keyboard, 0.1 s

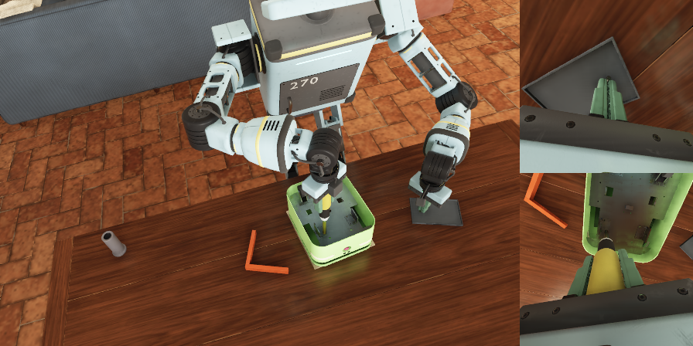R 59 850 584, 0 100 0, 73 0 68, 36. L 383 1087 699, 0 100 0, -66 0 75, 2. Base. Camera 1862, -10 77 63, 99 13 0

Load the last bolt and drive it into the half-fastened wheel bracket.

R> f2 x10 L> x2
